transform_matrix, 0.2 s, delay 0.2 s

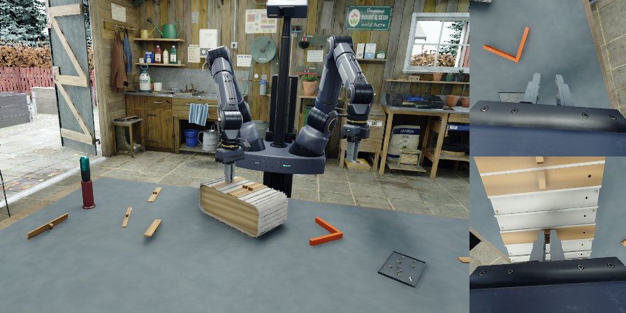R 490 -135 140, 1 0 -100, 85 -52 1, 7. L 452 300 253, 0 0 -100, -85 53 0, 24. Base. Camera 1640 136 567, -94 -21 -28, -22 97 3
right matrix: 0.525 0.851 0.010 0.490 0.851 -0.525 0.002 -0.135 0.007 0.007 -1.000 0.140; gripper: 0.007
left matrix: -0.528 -0.849 -0.005 0.452 -0.849 0.528 0.000 0.300 0.003 0.004 -1.000 0.253; gripper: 0.024
base: 0.000 0.000 0.000

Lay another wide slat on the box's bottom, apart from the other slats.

right matrix: 0.525 0.851 0.011 0.490 0.851 -0.525 0.001 -0.135 0.007 0.009 -1.000 0.139; gripper: 0.024
left matrix: -0.528 -0.849 -0.004 0.452 -0.849 0.528 0.003 0.300 -0.001 0.005 -1.000 0.253
